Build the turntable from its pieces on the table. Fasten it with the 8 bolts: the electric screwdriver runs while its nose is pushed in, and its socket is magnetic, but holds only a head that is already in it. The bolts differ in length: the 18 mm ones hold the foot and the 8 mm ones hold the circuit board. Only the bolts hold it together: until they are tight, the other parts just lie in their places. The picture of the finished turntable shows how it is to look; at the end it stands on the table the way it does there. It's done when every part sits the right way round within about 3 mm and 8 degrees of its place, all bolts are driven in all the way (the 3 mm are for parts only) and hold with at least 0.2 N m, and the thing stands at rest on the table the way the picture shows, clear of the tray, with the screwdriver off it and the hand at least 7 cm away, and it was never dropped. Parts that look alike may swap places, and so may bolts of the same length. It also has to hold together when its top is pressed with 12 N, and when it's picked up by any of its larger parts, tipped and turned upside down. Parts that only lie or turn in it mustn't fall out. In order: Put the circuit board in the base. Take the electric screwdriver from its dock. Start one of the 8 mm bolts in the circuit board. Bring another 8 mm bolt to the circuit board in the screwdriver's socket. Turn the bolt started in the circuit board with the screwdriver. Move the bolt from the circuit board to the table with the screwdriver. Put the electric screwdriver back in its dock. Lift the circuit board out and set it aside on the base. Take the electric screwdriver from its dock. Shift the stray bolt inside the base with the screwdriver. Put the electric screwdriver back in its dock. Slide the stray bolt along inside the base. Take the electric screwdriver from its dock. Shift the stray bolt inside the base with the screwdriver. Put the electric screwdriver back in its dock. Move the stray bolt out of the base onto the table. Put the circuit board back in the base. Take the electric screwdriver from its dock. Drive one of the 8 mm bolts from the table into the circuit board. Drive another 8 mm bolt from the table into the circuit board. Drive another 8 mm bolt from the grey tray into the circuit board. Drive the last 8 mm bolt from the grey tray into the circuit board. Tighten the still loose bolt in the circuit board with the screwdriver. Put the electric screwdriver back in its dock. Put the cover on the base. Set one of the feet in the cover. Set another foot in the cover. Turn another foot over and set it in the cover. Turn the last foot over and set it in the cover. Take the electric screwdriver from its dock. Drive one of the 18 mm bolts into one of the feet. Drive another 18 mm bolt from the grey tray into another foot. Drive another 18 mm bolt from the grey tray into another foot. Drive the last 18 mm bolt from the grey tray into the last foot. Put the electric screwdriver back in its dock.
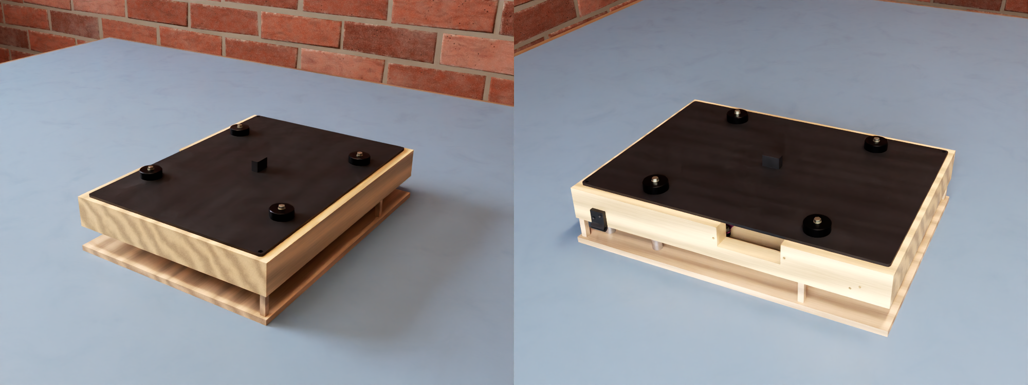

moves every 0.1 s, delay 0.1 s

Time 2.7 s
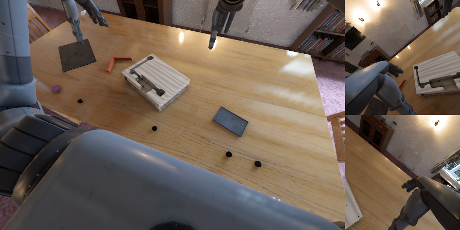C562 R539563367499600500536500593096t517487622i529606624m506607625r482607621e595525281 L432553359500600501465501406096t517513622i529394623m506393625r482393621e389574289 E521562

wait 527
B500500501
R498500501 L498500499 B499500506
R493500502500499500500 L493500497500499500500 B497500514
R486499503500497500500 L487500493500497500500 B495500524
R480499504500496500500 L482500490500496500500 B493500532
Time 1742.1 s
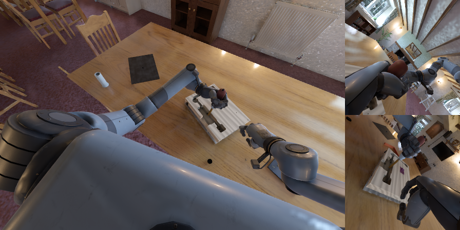C562 R584630289519598509482494598001t517534607i525559609m506544575r487540567e623528206 L553608314508498400400501492000t538443606i524464571m506465571r488469566e458606301 E521562

L498500499
L497499498
L497499498i501492485
L496499498
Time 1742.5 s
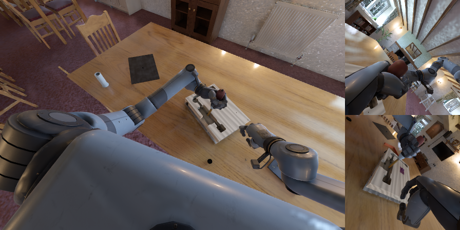C562 R584630289519598509482494598001t517534607i525559609m506544575r487540567e623528206 L552608314509498400400501491000t538443606i524464571m506465571r488469566e456607301 E521562

L496499498
L497499498
L497499498
L497500498
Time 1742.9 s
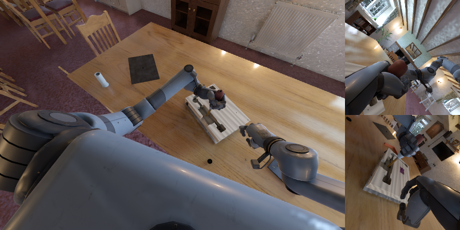C562 R584630289519598509482494598001t517534607i525559609m506544575r487540567e623528206 L551608313509498400400501491000t538443606i524464571m506465571r488469566e455608300 E521562

L498500499
L499499499
hold
L500498500
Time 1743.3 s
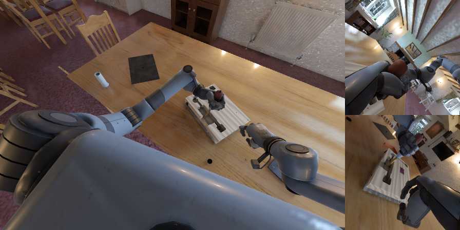C562 R584630289519598509482494598001t517534607i525559609m506544575r487540567e623528206 L550608312509498400400501491000t538443606i524464571m506465571r488469566e454608299 E521562

L500497500
L500495500
L499495501
L497493504
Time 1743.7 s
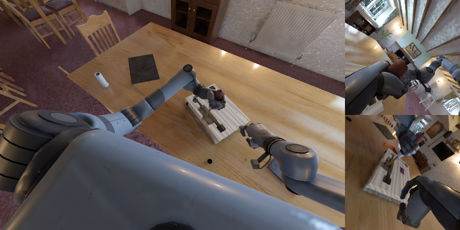C562 R584630289519598509482494598001t517534607i525559609m506544575r487540567e623528206 L550607313509498400400501491000t538443606i524464571m506465571r488469566e454608300 E521562

L495491507e496495507
L493489508
L491488509
L493490508
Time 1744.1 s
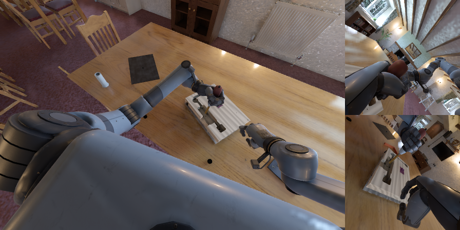C562 R584630289519598509482494598001t517534607i525559609m506544575r487540567e623528206 L547602316509498400400501491000t538443606i524464571m506465571r488469566e452606302 E521562

L495492506
L498495503
hold
hold
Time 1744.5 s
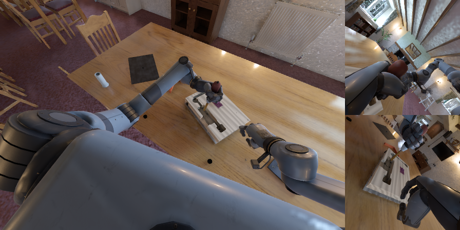C562 R584630289519598509482494598001t517534607i525559609m506544575r487540567e623528206 L546600318509498400400501491000t538443606i524464571m506465571r488469566e452605303 E521562

hold
hold
hold
hold
hold
hold
hold
hold
hold
hold
hold
Lm500492487
hold
hold
hold
hold
hold
hold
hold
hold
hold
hold
Lm500493486
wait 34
Lm500493485
hold
hold
hold
hold
hold
hold
hold
hold
hold
hold
Lm500492486
hold
hold
hold
hold
hold
hold
hold
hold
hold
hold
hold
hold
hold
hold
hold
hold
hold
hold
hold
hold
hold
L499496500
L499492500
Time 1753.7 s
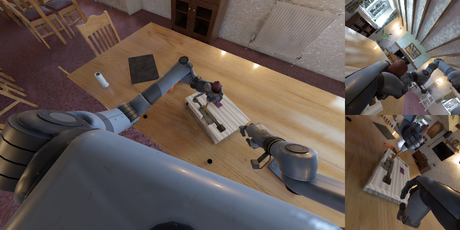C562 R584630289519598509482494598001t517534607i525559609m506544575r487540567e623528206 L546600318508498400400501492000t538443606i524464571m506465570r488469566e452605303 E521562

L500484501
L501474501
L498470503501499500500
L493472505500497500500
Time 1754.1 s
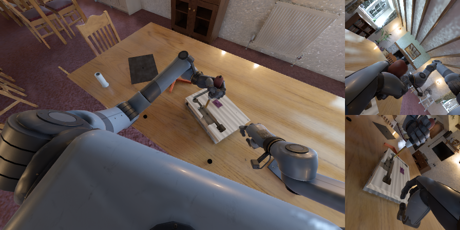C562 R584630289519598509482494598001t517534607i525559609m506544575r487540567e623528206 L546590319509499400400501491000t538443606i524464571m506465570r488469566e451604305 E521562

L483479509500494500500
L472488513501490500500
L463495518501486500500m500492487
L458498523500484499500
